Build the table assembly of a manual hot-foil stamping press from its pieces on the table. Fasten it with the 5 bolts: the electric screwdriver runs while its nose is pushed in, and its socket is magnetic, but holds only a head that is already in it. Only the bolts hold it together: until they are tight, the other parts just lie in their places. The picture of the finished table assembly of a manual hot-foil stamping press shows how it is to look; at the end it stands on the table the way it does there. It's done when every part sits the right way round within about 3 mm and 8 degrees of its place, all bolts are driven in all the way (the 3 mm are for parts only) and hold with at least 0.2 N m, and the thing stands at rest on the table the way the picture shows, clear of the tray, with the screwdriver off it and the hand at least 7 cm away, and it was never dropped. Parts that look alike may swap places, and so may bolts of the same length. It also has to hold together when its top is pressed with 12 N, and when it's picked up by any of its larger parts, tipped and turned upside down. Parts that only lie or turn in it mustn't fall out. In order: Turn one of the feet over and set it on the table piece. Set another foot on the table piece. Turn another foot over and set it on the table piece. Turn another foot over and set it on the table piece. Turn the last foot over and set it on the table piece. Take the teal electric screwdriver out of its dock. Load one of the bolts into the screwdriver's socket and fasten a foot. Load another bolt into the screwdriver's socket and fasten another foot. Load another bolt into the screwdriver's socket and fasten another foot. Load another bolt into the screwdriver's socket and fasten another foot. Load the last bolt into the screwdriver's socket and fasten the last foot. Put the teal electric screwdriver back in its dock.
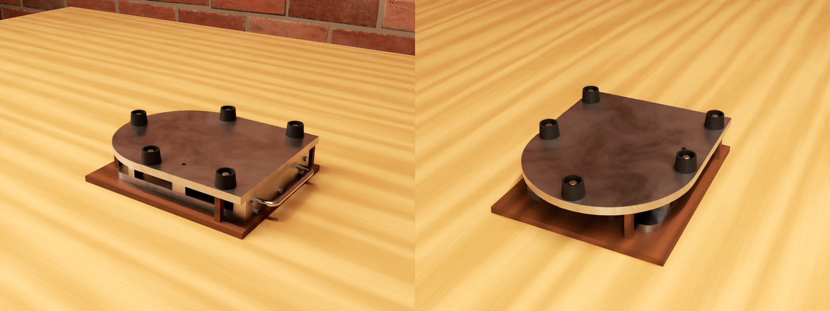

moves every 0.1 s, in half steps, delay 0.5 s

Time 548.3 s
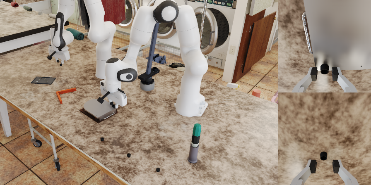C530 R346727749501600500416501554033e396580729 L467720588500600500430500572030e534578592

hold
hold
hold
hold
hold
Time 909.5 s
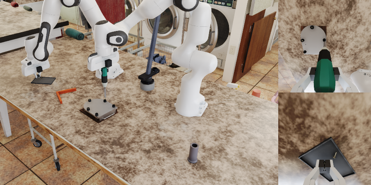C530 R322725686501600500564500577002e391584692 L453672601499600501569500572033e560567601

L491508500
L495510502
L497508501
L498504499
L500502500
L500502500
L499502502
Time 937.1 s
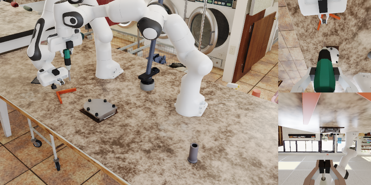C530 R388703621574529439564500577002e393583689 L401649609499600501569500572033e519591584

R508500493
hold
R500500500
hold
hold
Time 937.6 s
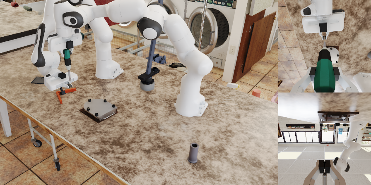C530 R400700609576516437564500577002e392585686 L401649609499600501569500572033e519591584

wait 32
L500502500
L501510498
L501518498
L499522497
L498520499
L500518500
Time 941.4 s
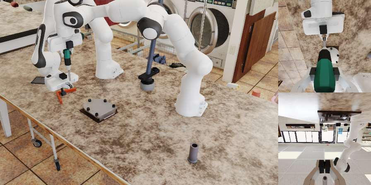C530 R401701608576515437564500577002e392585685 L401649609499600501569500572033e519591584

R500498500 L502512501
L499506502
L498502499
R500500500 L500504500
L500504500500488500500
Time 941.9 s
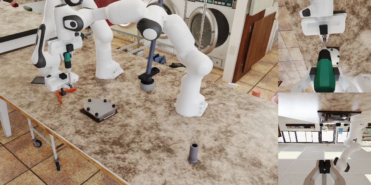C530 R401701608576515437564500577002e392585685 L401654608499600501569500572033e519592583

L500504500500472500500
L500504500500464500500
L502504501500462500500
L502504501500462500500
L500502500500462500500
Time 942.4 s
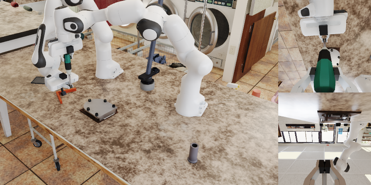C530 R401701608576515437564500577002e392585685 L401656608499600501569500573033e518592583

L499502502500462500500
L499502502500462500500
L500502500500462500500
L499502502500462500500
L501502503500462500500
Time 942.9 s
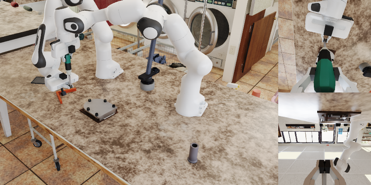C530 R401701608576515437564500577002e392585685 L401656608498600501543500590033e519591585

L502502501502462501500
L500502500502462501500
L500502500501462498500
L499502502500462500500
L500502500500462500500
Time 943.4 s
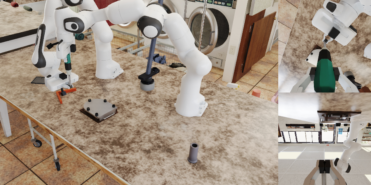C530 R401701608576515437564500577002e392585685 L401656609499600500504500600033e519591587

L498500499500462500500
L498502499500462500500
L500502500500464500500
L500502500500464500500
L500502500500486500500
